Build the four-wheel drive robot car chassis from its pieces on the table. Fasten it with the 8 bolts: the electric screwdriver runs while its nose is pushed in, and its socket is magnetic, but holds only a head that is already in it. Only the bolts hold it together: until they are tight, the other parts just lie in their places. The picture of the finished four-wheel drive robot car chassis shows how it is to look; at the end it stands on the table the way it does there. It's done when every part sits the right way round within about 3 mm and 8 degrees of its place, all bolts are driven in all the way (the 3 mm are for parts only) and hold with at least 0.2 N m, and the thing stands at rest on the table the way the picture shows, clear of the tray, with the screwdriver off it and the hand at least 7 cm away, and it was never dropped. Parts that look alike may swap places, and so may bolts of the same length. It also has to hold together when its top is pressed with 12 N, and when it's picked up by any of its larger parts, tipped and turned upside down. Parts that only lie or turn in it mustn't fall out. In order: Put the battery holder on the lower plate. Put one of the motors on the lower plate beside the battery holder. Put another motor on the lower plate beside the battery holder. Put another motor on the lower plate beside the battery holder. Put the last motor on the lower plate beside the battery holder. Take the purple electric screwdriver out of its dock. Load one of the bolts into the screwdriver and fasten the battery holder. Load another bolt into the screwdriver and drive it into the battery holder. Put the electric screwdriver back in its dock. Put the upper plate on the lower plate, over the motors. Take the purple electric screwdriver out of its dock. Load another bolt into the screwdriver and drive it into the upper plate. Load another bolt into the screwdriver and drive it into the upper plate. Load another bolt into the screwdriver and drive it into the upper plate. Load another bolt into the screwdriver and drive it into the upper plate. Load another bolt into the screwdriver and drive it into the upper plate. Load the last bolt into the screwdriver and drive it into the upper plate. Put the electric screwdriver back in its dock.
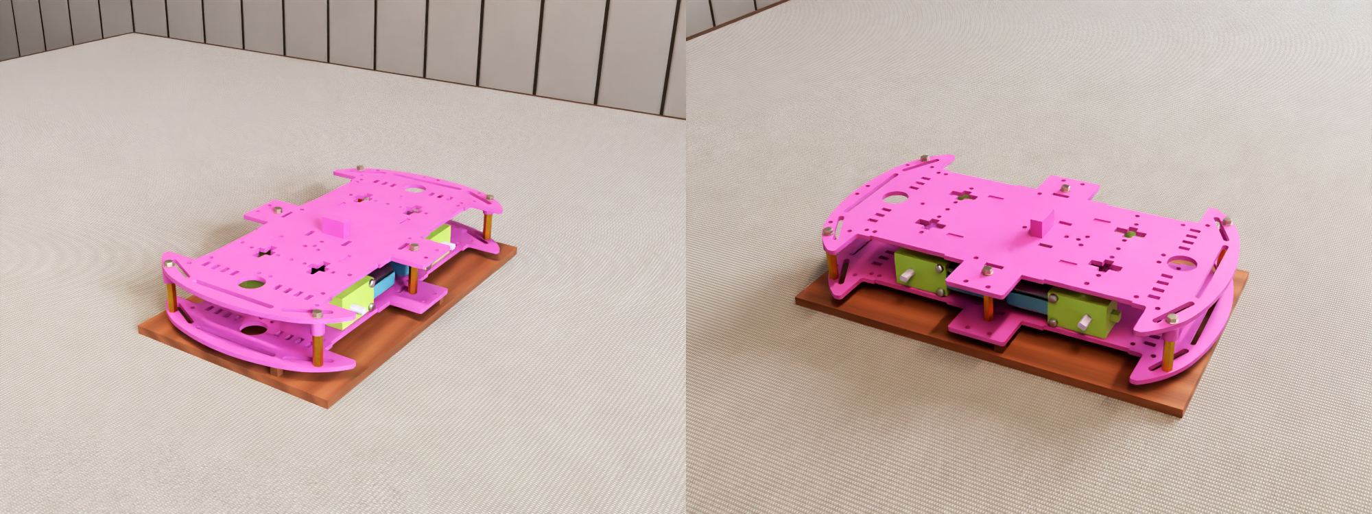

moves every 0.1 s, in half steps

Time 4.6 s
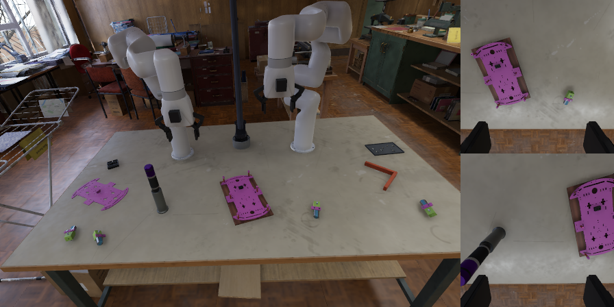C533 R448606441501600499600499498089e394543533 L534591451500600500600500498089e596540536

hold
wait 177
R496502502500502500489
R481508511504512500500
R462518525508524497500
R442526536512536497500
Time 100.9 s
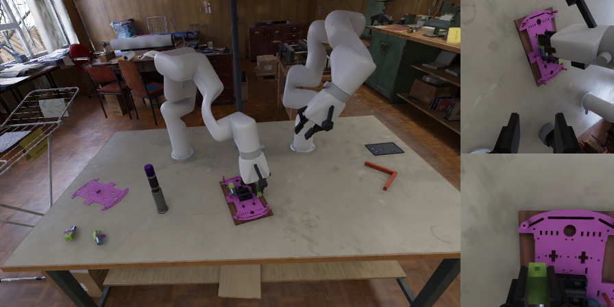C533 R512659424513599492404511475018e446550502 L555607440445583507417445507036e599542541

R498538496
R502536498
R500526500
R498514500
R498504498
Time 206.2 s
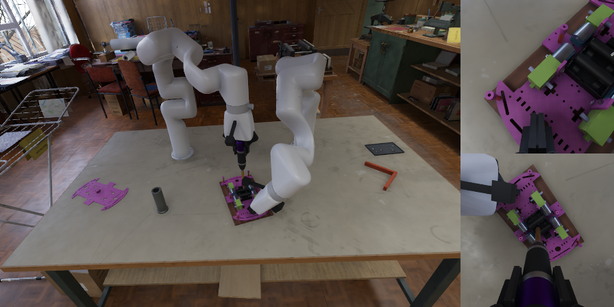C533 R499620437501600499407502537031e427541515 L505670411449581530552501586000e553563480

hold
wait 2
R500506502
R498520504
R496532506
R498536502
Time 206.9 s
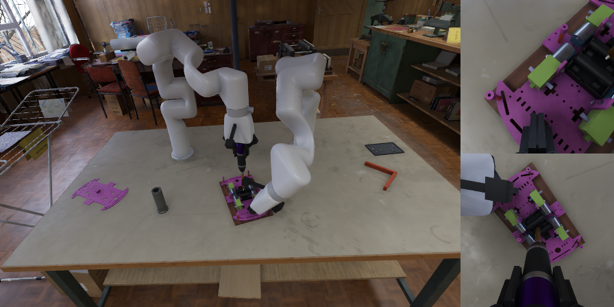C533 R498624438501600499407501537031e427541515 L505670411449581530552501586000e553563480

R500526500
R500514500
R500500500
hold
hold
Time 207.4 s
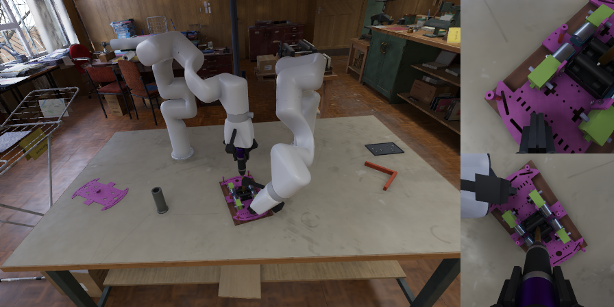C533 R498628438501600499407502537031e427541514 L505670411449581530552501586000e553563480

hold
hold
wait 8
R500500500
R500502498
R498504498
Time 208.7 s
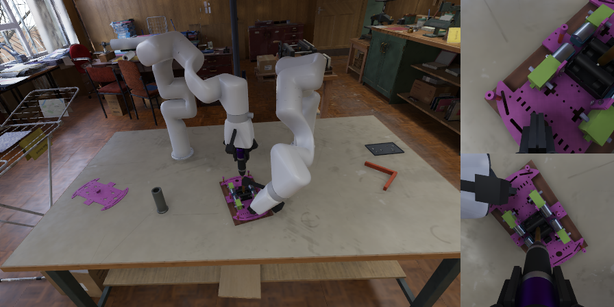C533 R498629438501600499407502537031e427541514 L505670411449581530552501586000e553563480

R498504498
R498502500
hold
R500500500
hold
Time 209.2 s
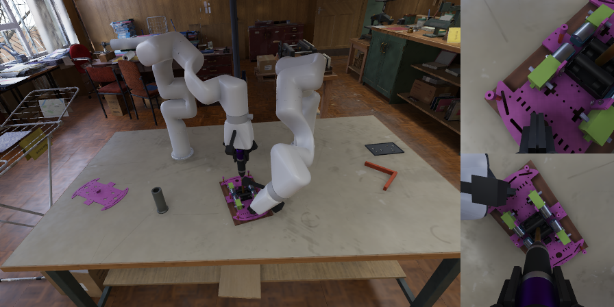C533 R498629437501600499407502537031e427541514 L505670411449581530552501586000e553563480

hold
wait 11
R500502500
R500504500
R500508500
R500506500
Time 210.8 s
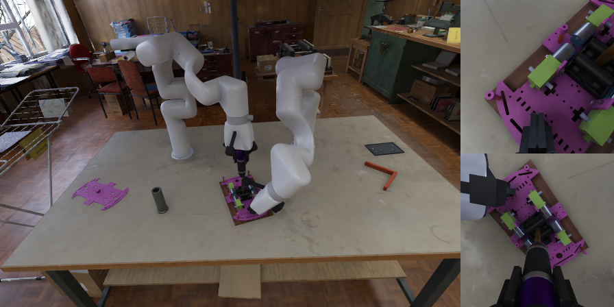C533 R498630437501600499407502537031e427541513 L505670411449581530552501586000e553563480

R500506500
R498508500
R498510500
hold
hold
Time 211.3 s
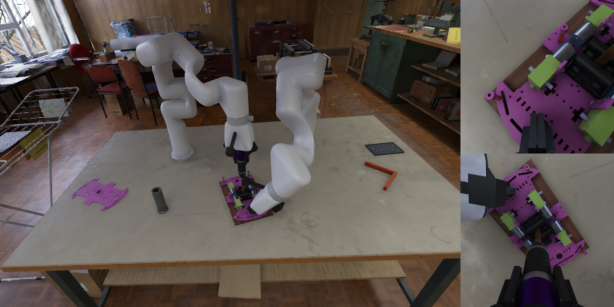C533 R498631437501600499407501537031e427541513 L505670411449581530552501586000e553563480

R500510500
hold
hold
R498508502
hold
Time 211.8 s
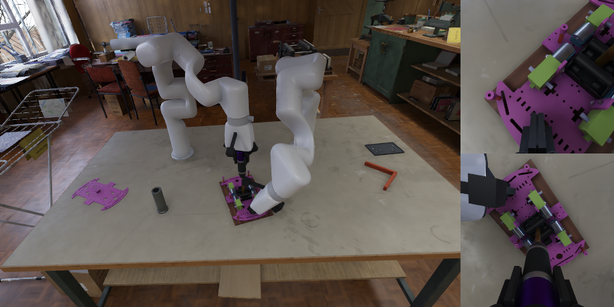C533 R498631437501600499407501537031e427541512 L505670411449581530552501586000e553563480

hold
R498510500
hold
hold
hold
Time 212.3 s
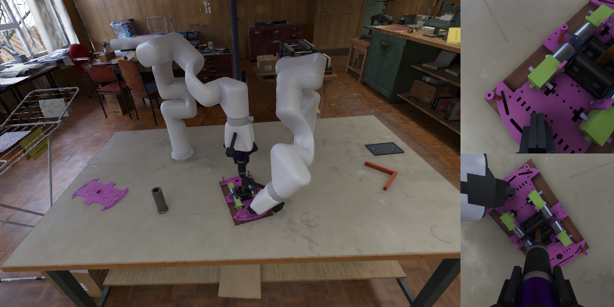C533 R498631437501600499407501537031e427541512 L505670411449581530552501586000e553563480

R498510500
hold
hold
R498510502
hold
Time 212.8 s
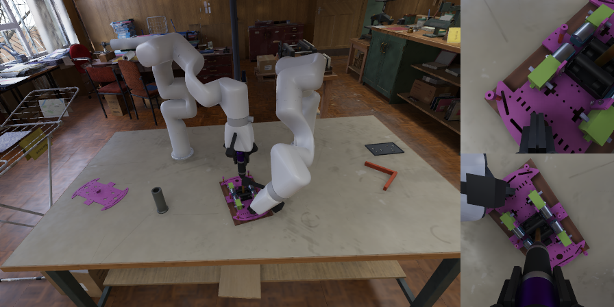C533 R498632437501600499407501537031e427541512 L505670411449581530552501586000e553563480

hold
hold
R498510500
hold
hold
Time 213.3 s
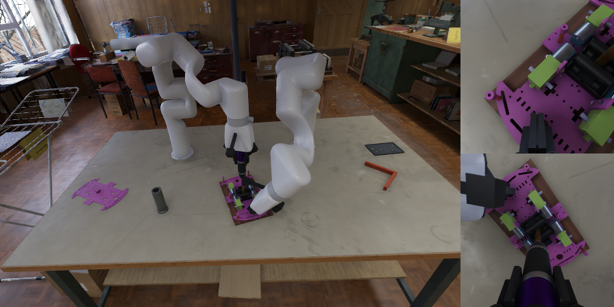C533 R498632437501600499407501537031e427541512 L505670411449581530552501586000e553563480

hold
R498510502
hold
hold
R498510500
